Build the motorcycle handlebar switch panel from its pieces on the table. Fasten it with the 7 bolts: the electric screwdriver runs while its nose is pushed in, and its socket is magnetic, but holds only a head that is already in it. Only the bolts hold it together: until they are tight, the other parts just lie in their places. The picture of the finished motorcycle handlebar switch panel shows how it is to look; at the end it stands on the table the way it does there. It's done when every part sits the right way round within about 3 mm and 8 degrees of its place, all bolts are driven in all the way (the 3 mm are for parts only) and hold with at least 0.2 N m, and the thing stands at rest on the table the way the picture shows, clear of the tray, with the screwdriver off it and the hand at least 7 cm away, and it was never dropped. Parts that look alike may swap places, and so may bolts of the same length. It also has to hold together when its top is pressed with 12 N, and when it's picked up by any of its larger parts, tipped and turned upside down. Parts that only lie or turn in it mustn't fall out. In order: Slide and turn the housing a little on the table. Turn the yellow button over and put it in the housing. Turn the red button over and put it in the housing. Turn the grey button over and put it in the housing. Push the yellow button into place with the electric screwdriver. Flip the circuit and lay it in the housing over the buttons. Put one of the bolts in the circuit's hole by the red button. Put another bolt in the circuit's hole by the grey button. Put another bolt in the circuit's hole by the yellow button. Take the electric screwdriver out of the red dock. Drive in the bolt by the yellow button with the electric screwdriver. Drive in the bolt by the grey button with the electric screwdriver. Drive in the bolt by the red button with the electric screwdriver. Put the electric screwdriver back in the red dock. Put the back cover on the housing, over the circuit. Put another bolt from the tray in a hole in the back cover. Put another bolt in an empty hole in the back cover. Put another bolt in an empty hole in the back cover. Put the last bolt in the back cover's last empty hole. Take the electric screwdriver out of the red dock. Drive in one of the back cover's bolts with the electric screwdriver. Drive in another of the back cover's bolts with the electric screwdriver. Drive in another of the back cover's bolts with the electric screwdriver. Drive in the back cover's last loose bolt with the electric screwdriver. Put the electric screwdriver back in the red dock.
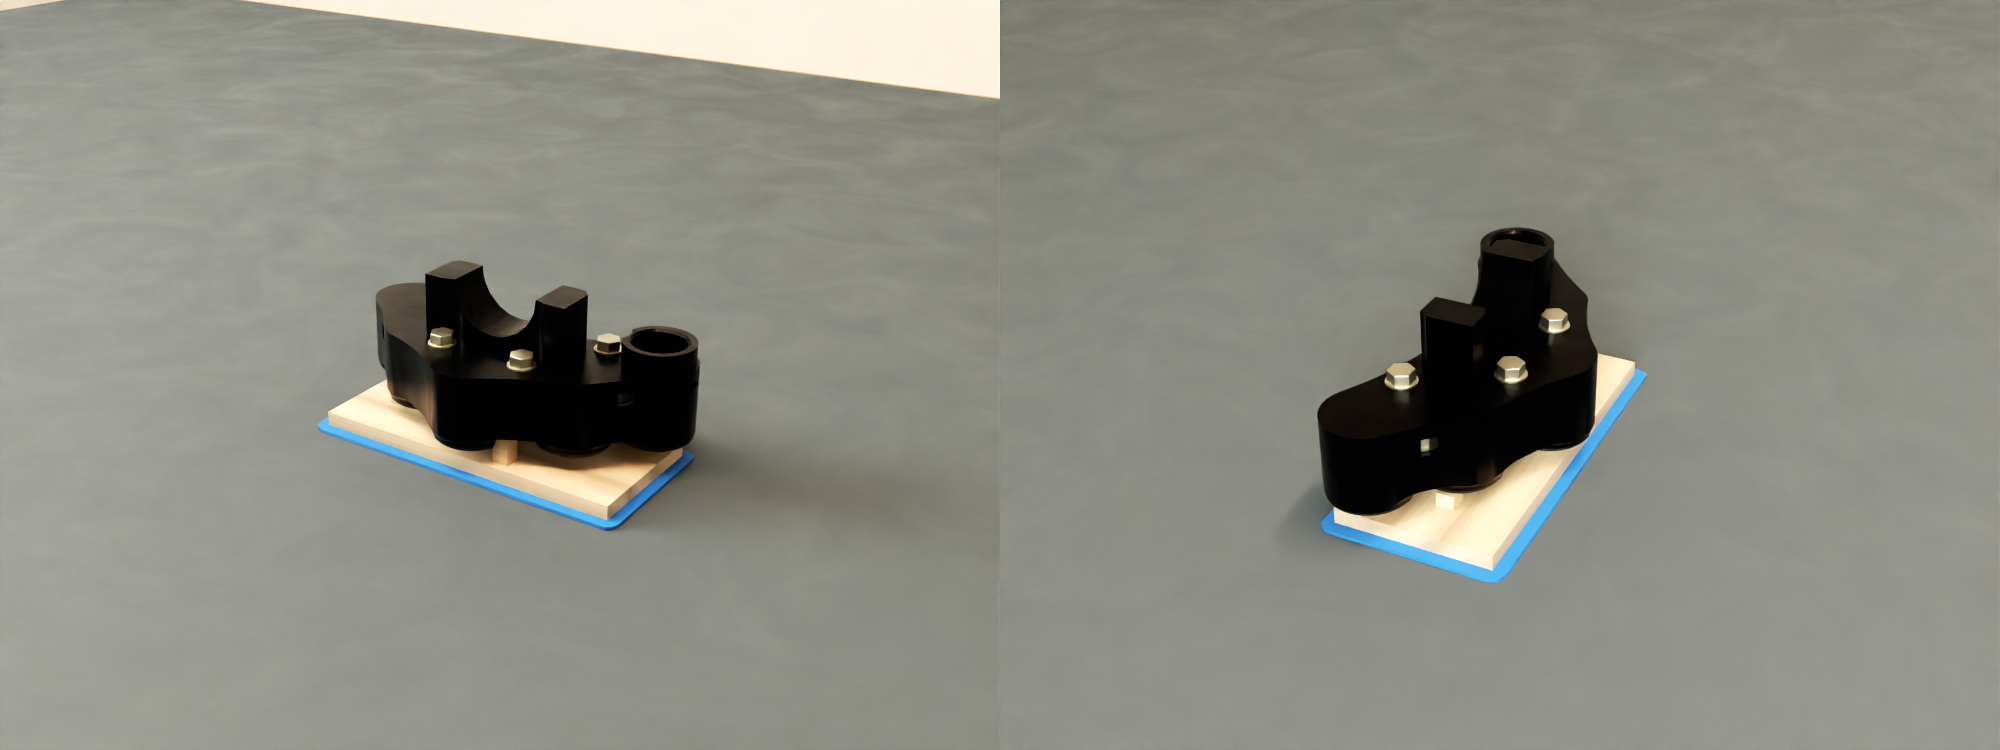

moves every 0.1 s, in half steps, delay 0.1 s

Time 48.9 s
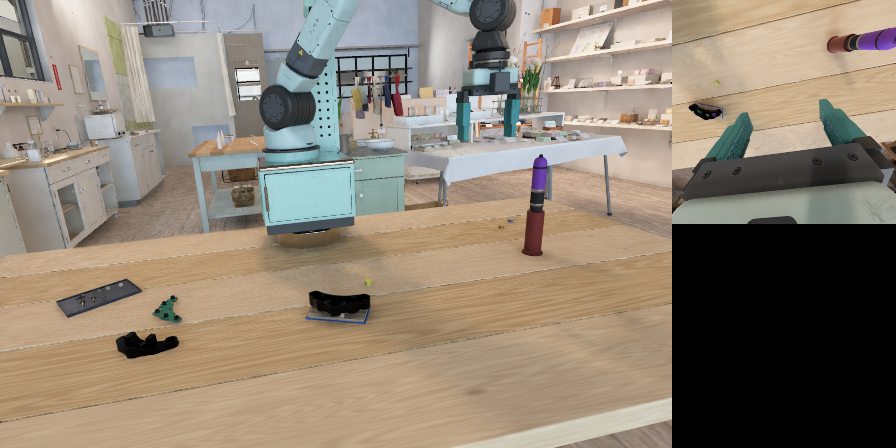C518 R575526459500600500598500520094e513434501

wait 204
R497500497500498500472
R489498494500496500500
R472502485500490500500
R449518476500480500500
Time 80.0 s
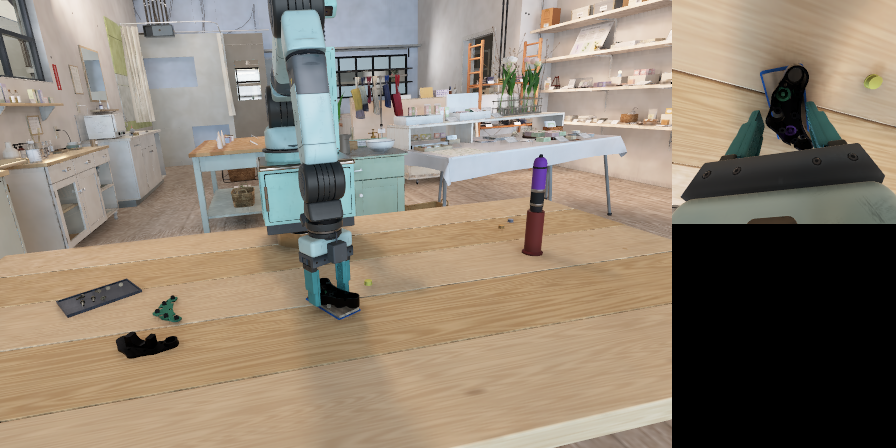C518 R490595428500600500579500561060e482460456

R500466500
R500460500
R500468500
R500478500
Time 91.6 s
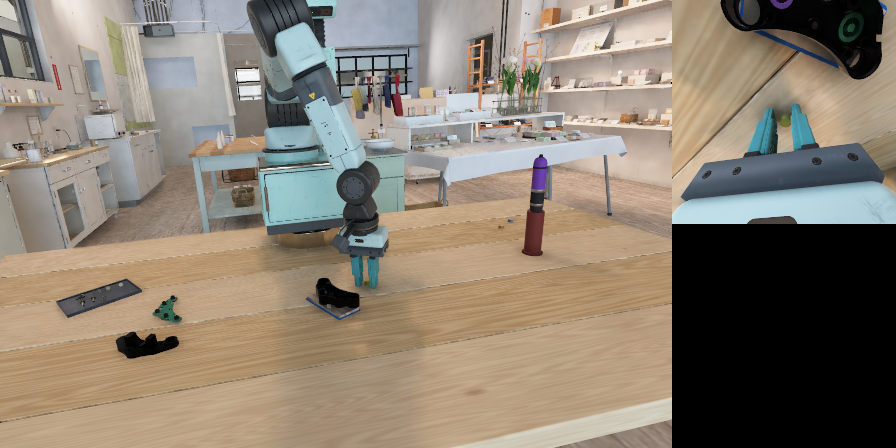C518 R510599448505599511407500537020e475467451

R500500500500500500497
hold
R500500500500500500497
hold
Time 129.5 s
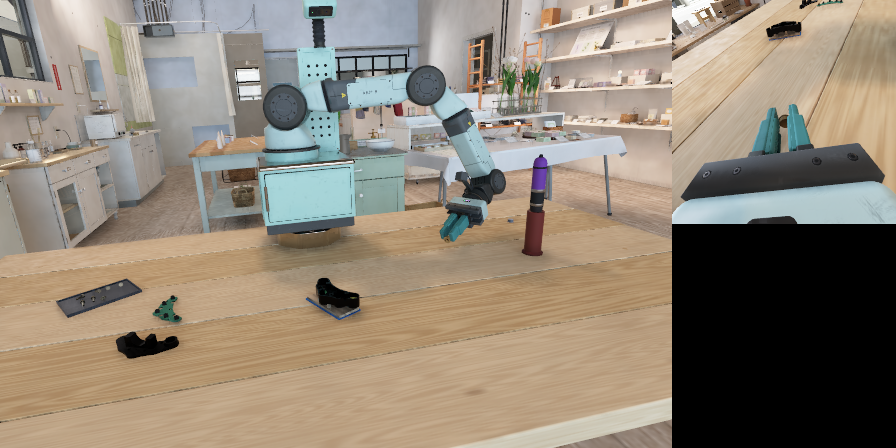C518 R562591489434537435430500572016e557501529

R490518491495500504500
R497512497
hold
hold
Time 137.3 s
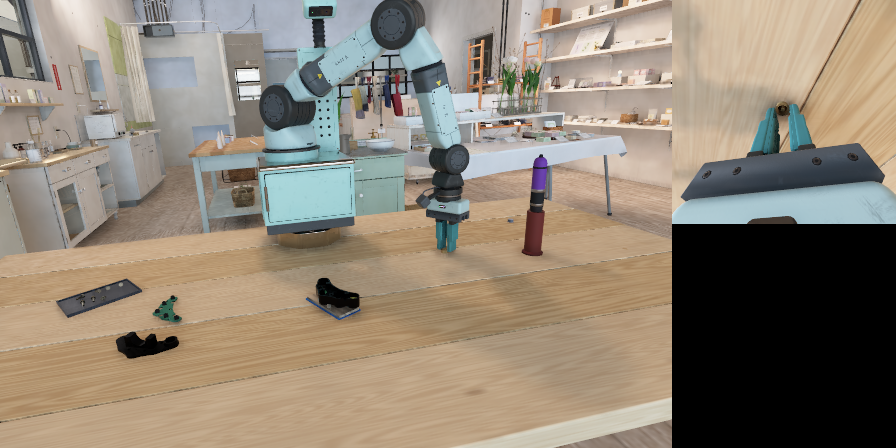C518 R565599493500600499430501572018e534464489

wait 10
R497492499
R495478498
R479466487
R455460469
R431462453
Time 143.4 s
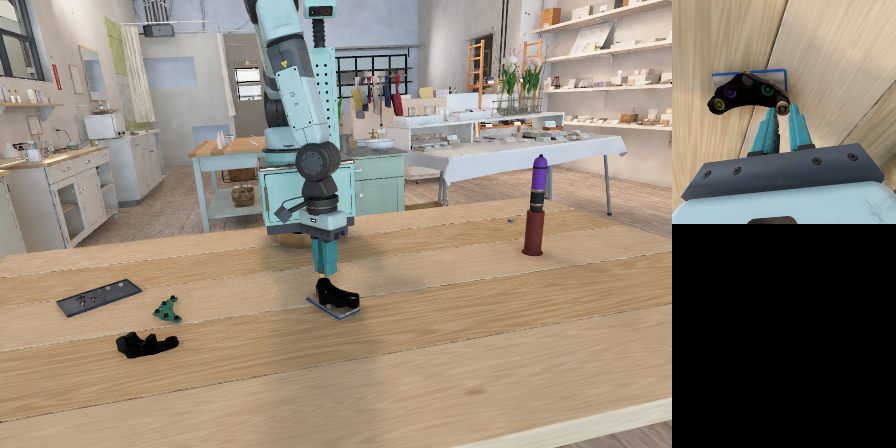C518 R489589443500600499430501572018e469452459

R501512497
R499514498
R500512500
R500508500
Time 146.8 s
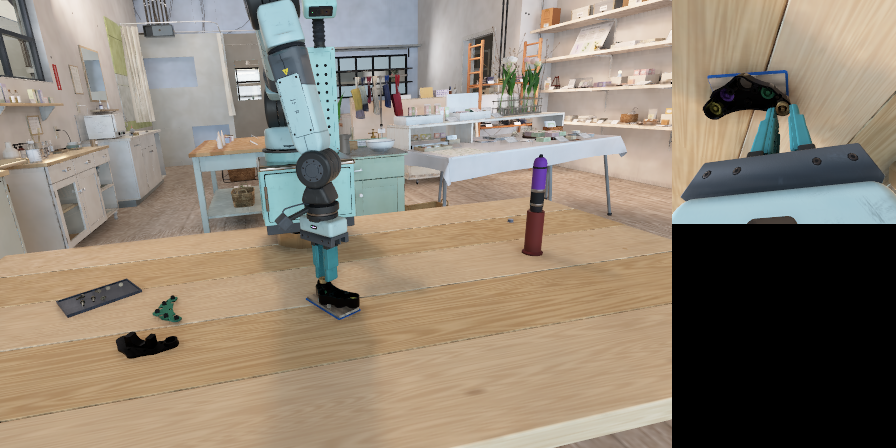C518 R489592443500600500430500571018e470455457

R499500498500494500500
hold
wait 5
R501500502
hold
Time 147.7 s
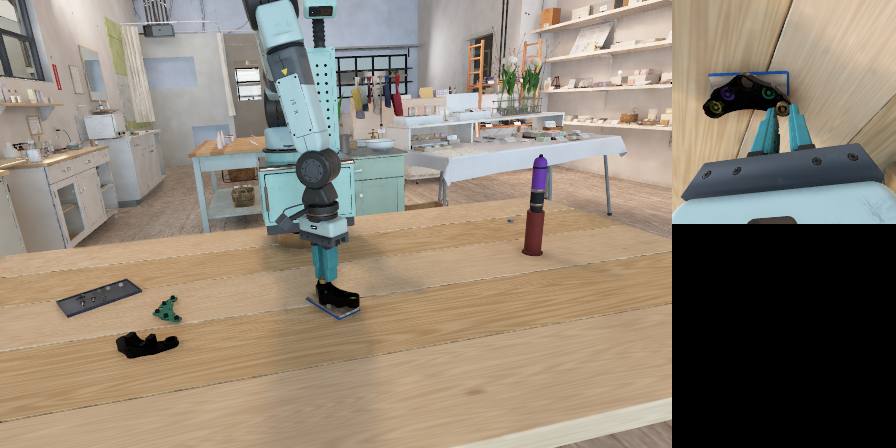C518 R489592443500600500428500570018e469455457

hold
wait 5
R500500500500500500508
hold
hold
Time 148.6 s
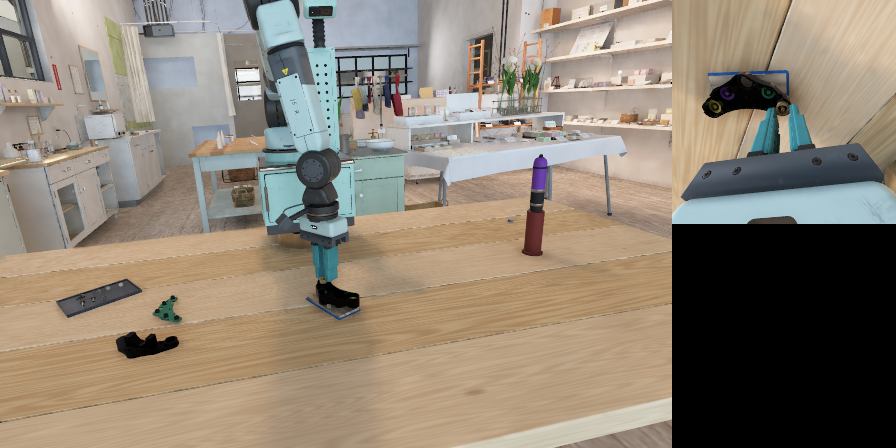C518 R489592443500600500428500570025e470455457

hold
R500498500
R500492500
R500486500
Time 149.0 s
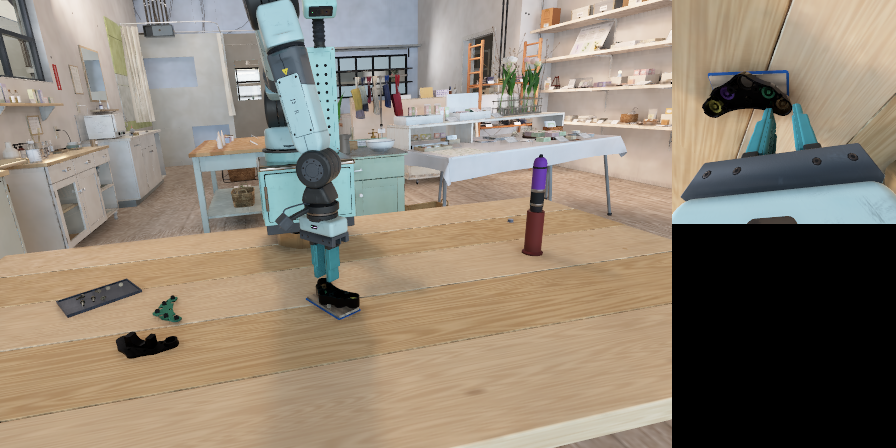C518 R489591443500600500428500570026e469454457

R500478500
R499474498
R499478498
R500486500
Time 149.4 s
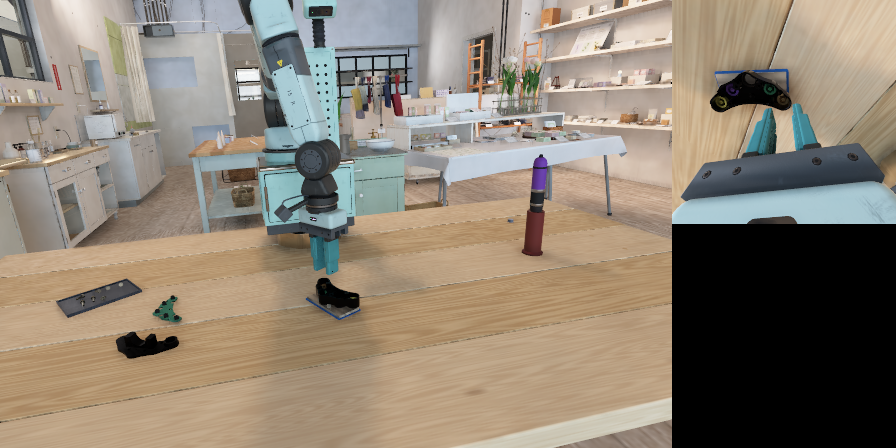C518 R489587443500600500428500570026e466451460

hold
R500498500
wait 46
R503498501500500500506
R509490507
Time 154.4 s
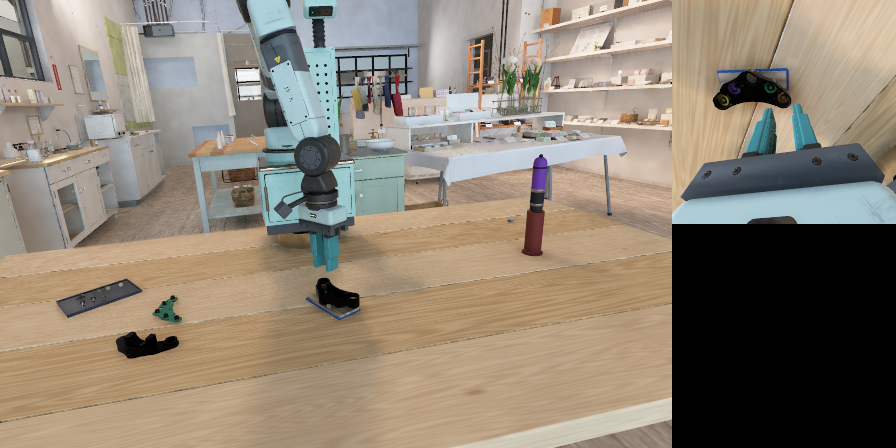C518 R489586443500600500428500570026e465450460

R525484518
R549486536
R571490551
R581492560502500499500
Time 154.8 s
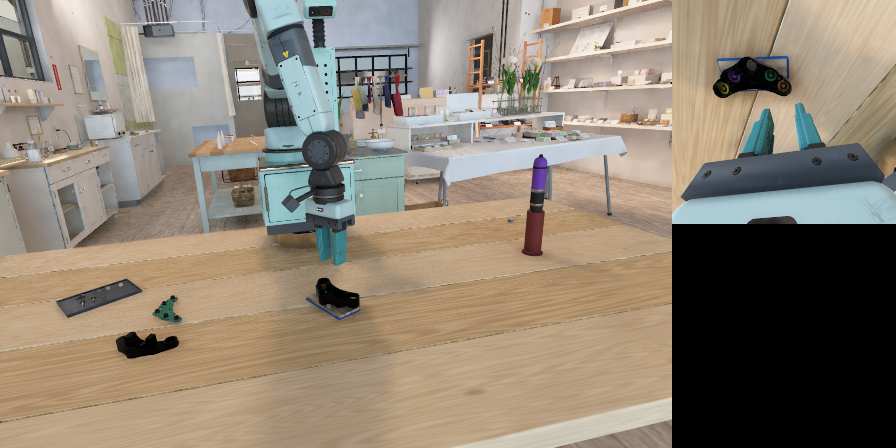C518 R498583449500600500428500570032e474447463

R583494565
R584496567503500497500
R585496569
R587496568
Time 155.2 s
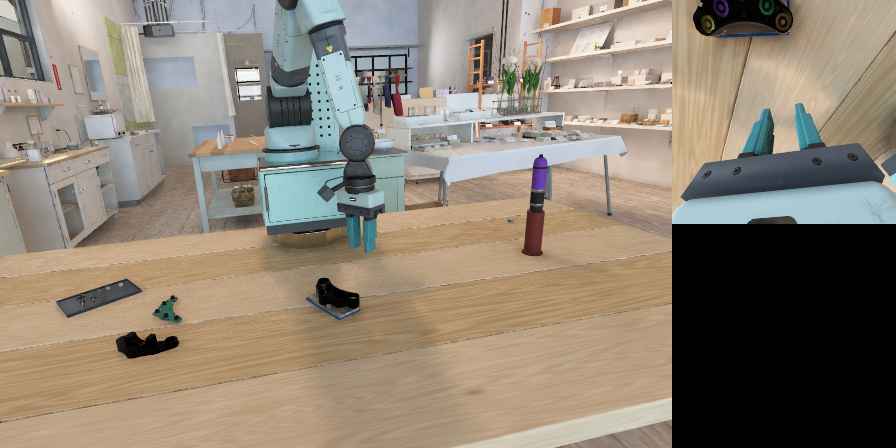C518 R513582461502600501428500570032e491445469

R588496565502500499500
R582496563
R586494566503500497500
R588494567
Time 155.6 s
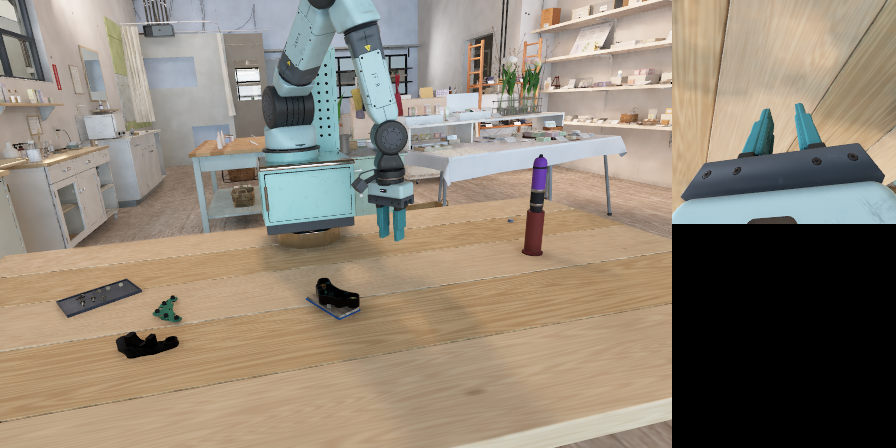C518 R531581475502600502428500570032e505445477

R588498565
R588500567502500499500
R588502567
R588502567501502497500
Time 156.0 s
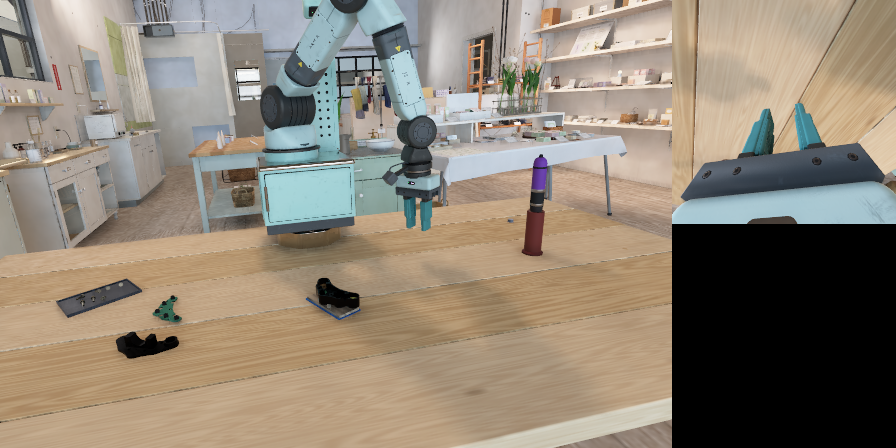C518 R550581488503600503429500570032e516447484

R583504565501502497500e546522527
R582504563503500497500
R586504566
R585506564
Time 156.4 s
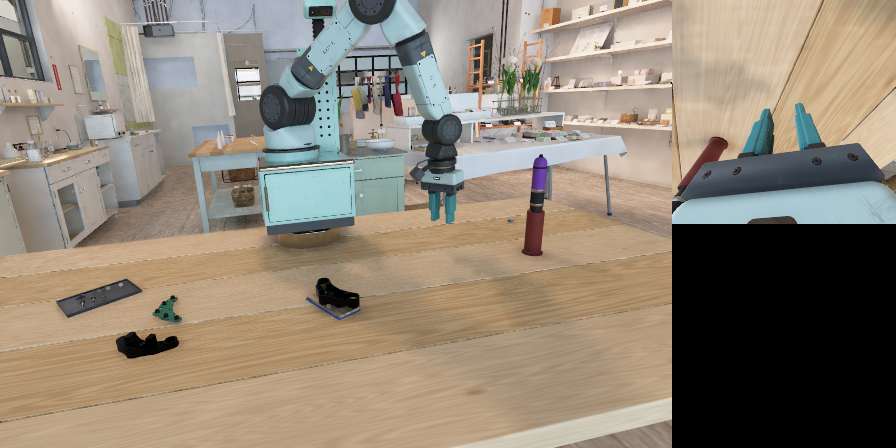C518 R568581501505600504429500570032e526453490

R587510564502500499500
R586512562
R582512561501500497500
R583512565503502497500
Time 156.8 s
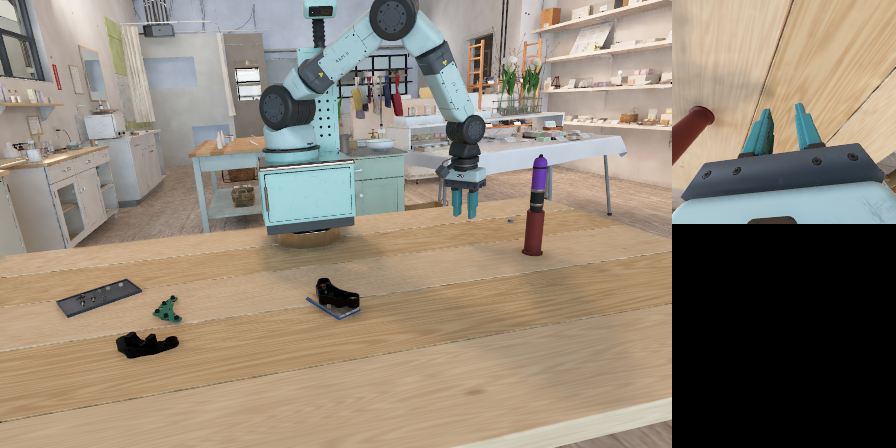C518 R588584516505600505429500570032e537461497

R583514565
R583516565501500497500
R583516565
R585514564501500497500
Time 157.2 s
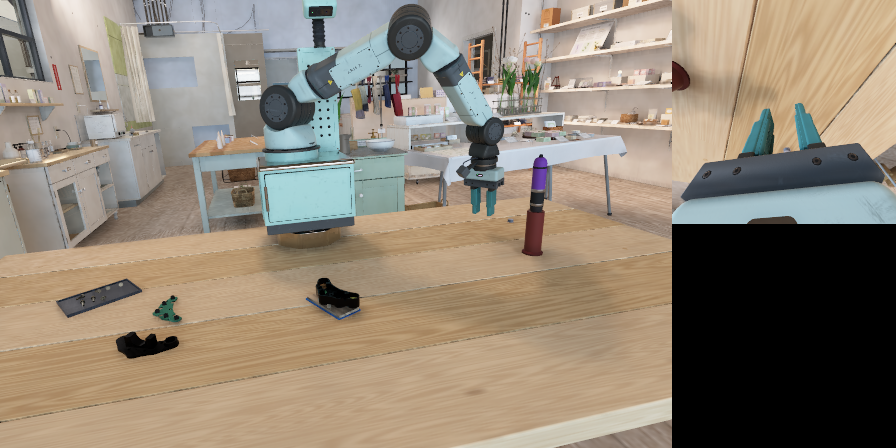C518 R604586528507600507429500571032e546472505

R584514561
R578514557501500497500
R567516552501500497500
R552518541501502497500
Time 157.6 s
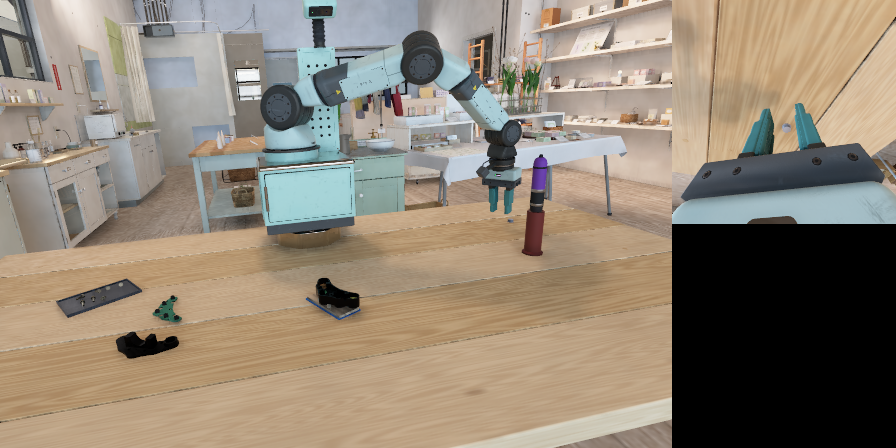C518 R620589540507599507429500571032e553486515

R538520530
R522518517501500497500
R509514507
hold
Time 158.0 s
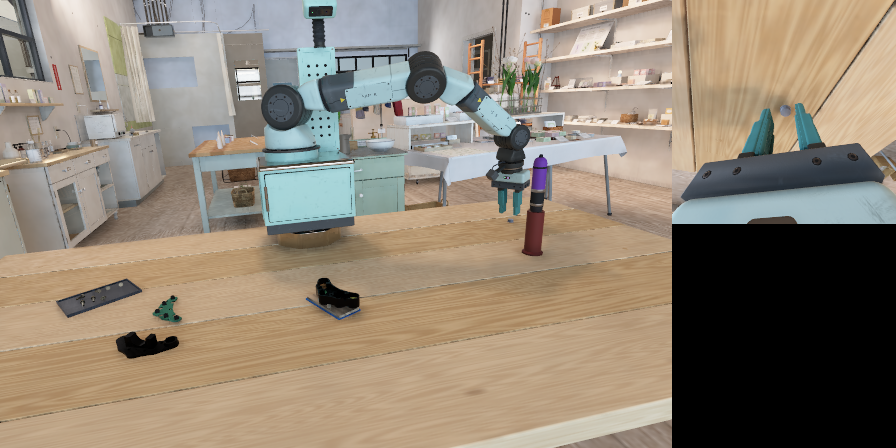C518 R627593546508599508430500571032e555493520

R500502500
hold
hold
hold
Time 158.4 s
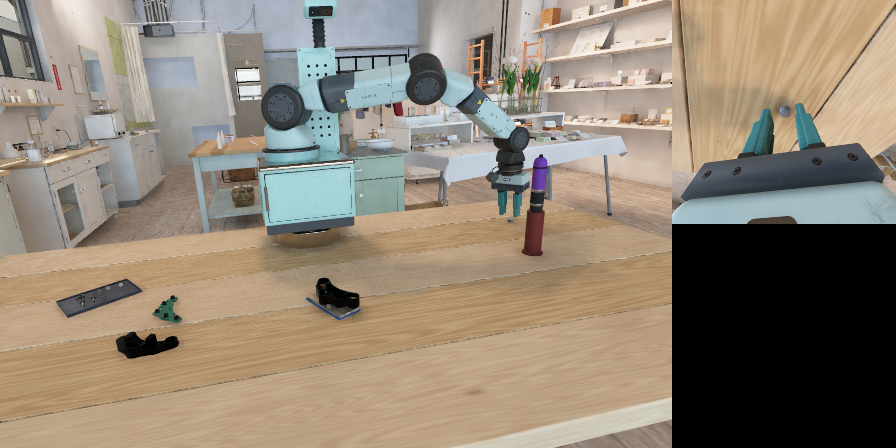C518 R627594546509599508430500571032e555493520

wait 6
R500502500
R500508500
R500514500
R500518500
R500520500
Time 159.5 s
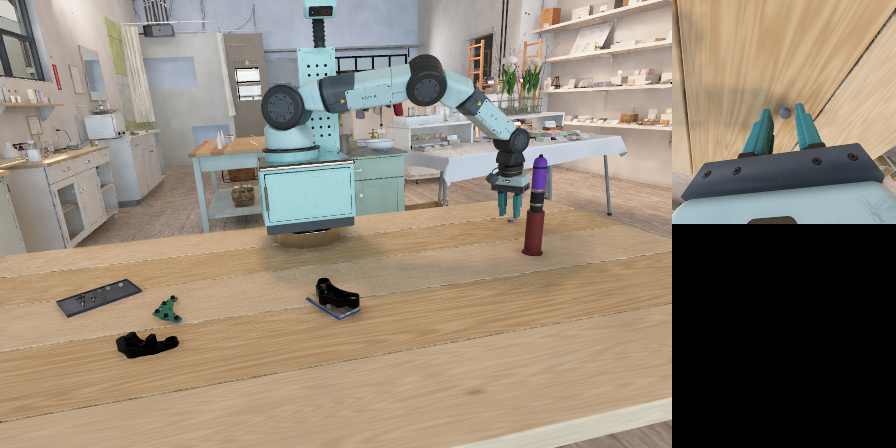C518 R627596546509599508430500571032e555495520

R498518501
R500514500
R500508500
R500506500
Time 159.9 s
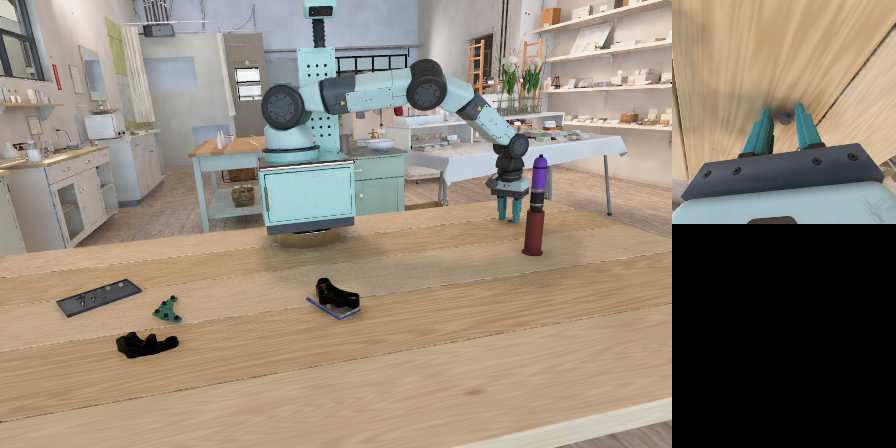C518 R627599546509599508430500571032e556497520

hold
hold
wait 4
R500500500500500500497
hold
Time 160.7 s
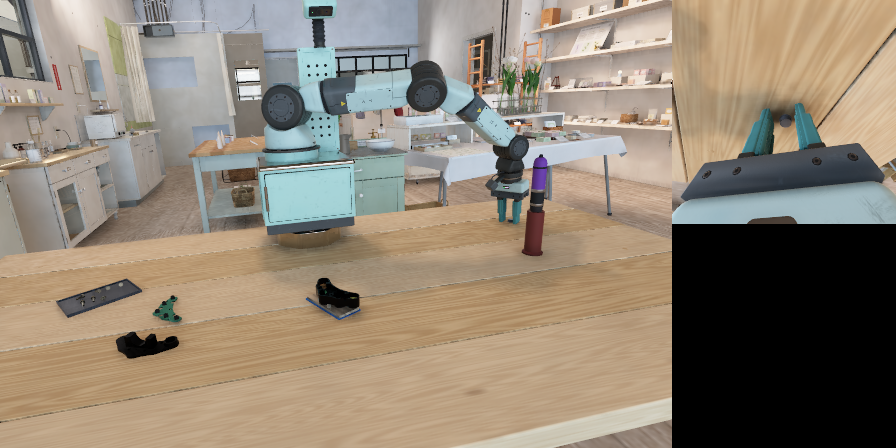C518 R627600546509599508430500571032e556497520

hold
R500500500500500500497
hold
R500500500500500500497
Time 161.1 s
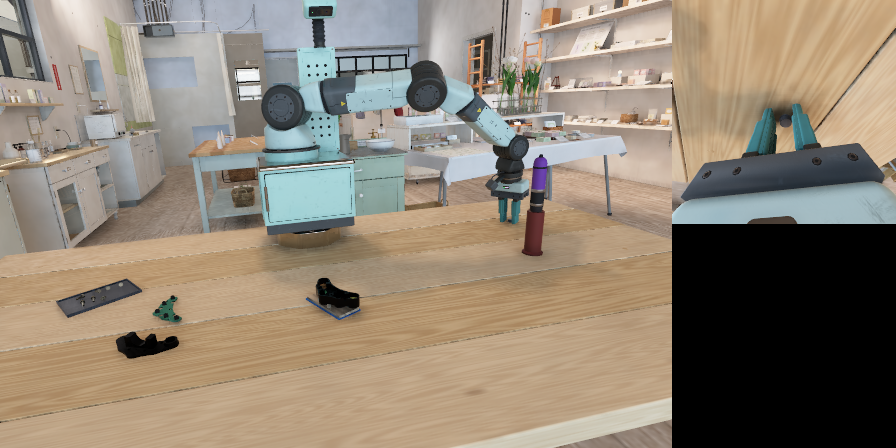C518 R627600546509599508430500571026e556497520

hold
R500500500500500500497
hold
R500500500500500500497
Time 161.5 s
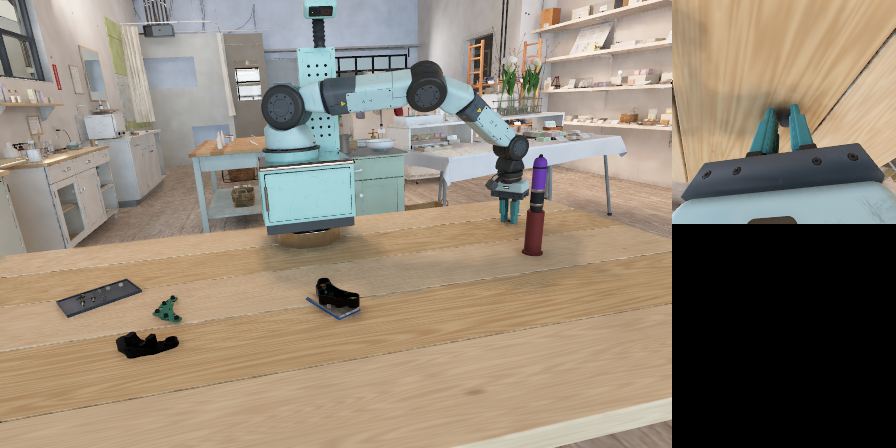C518 R627600546509599508430500571020e556497520

hold
R500500500500500500497
hold
R500500500500500500497
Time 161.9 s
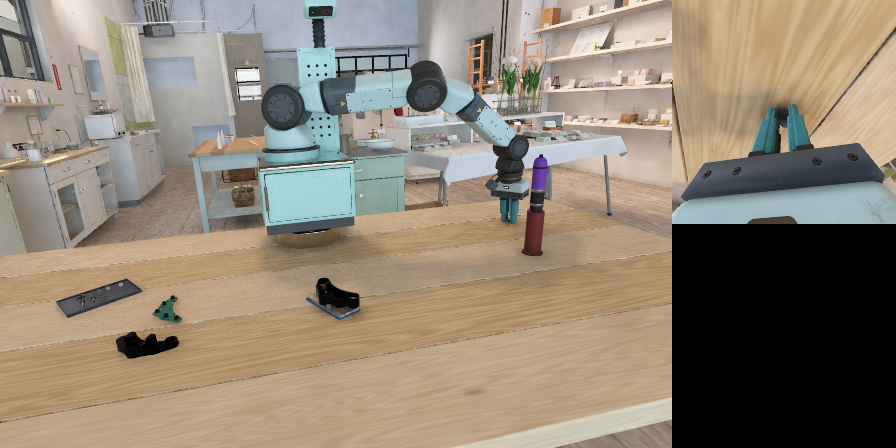C518 R627600546509599508430500571016e556497520

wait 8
R498490496
R495476493499500503500
R477464475492500508500
R450462453485500515500
R430468430477500523500
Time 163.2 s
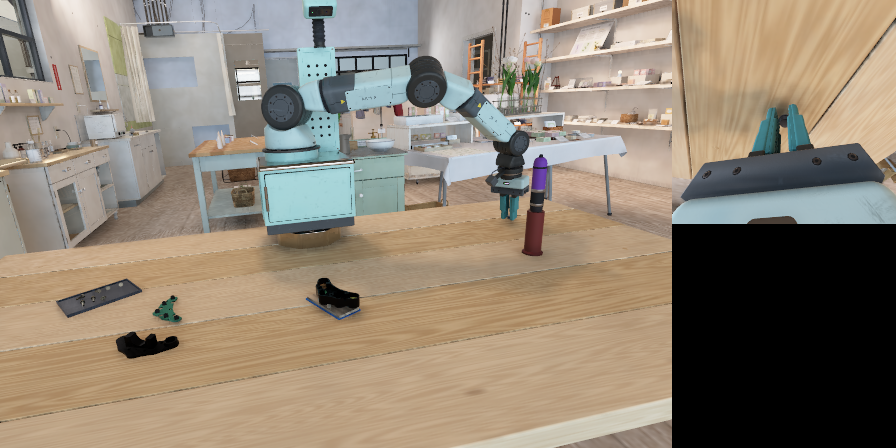C518 R624594542505600505430500571016e554490519

R421478418474500526500
R416484413473500529500
R416486413473502529500
R415486414473502529500
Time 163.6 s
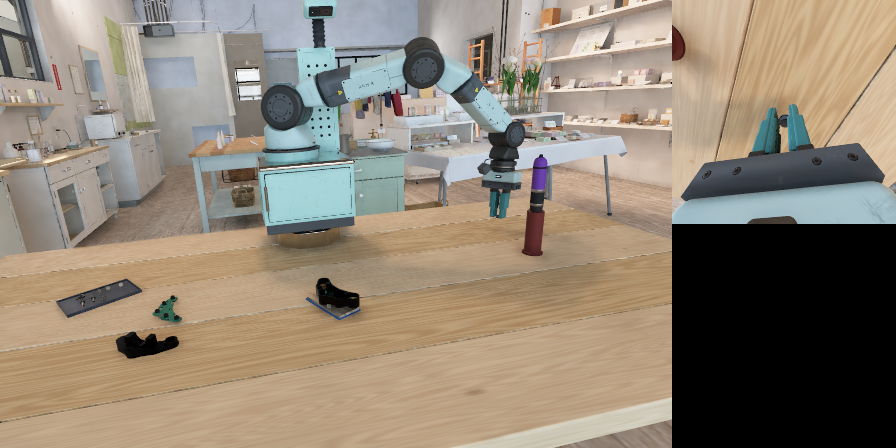C518 R605590524485598485430500571016e552481517

R412486413472500527500
R413490415472500527500
R410492414473500529500
R412494413473500529500e497496488
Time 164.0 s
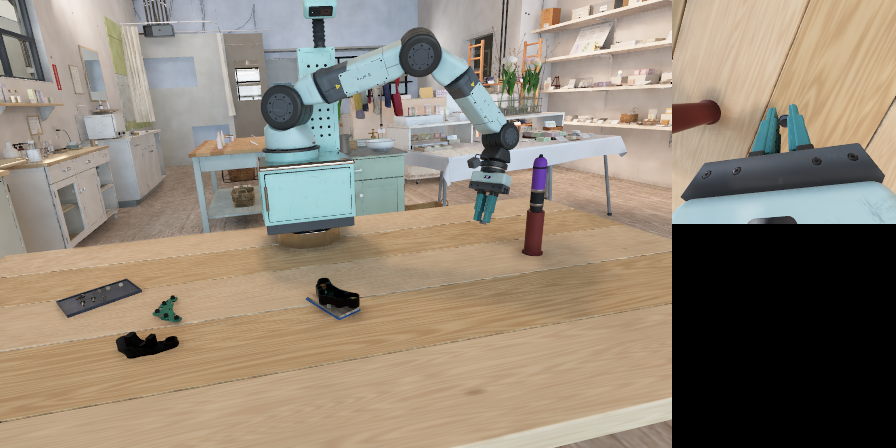C518 R589588508469590469430501571016e550476515

R415494414473500529500
R415498414471500529500
R417500415472500527500
R417502415472500527500
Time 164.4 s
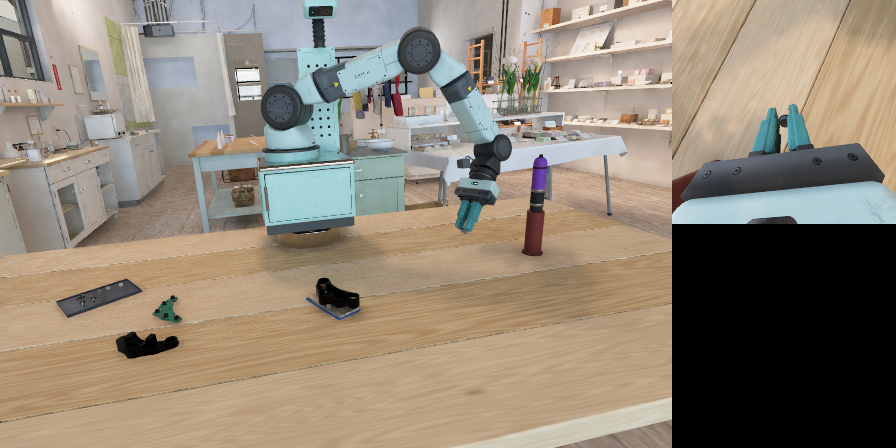C518 R571587491453575453430500571016e550477513

R417502415472502527500
R416504418472500527500
R416504418472500527500
R426506427476500525500
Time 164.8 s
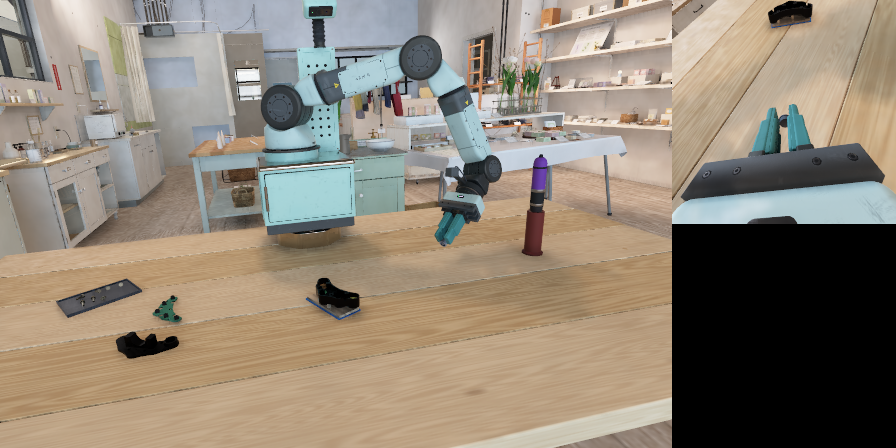C518 R554587474440554441430501571016e552483512

R432510431479500522500
R446516442482500518500
R459520459486500514500
R477522475490500508500
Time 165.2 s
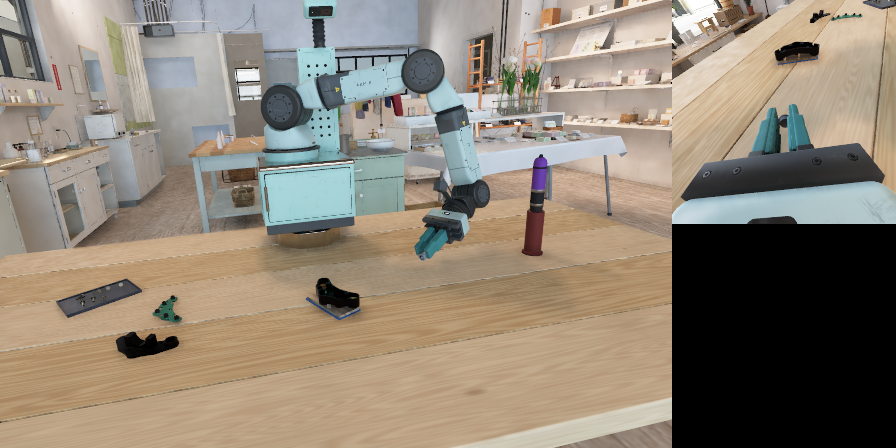C518 R541590460433536435430501572016e553493510

R489522489
R499514498
R500506500
hold
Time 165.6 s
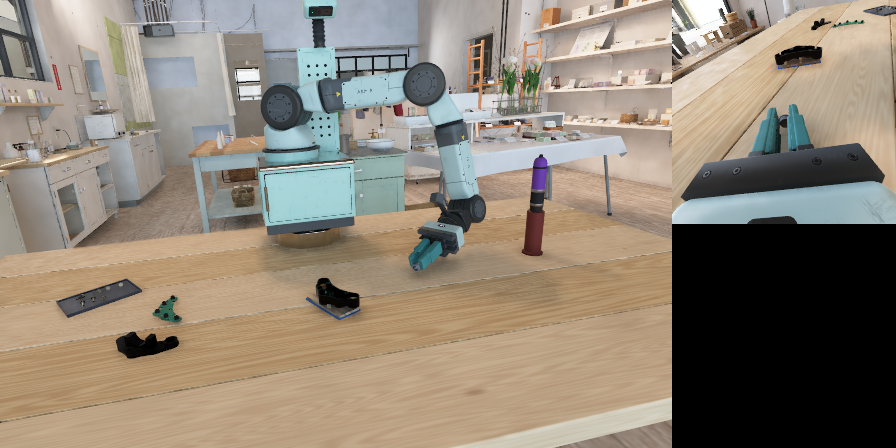C518 R538593458432532434430501572016e553497509

hold
R500500500
hold
R500504500
R500508500
R498510501
R498508501
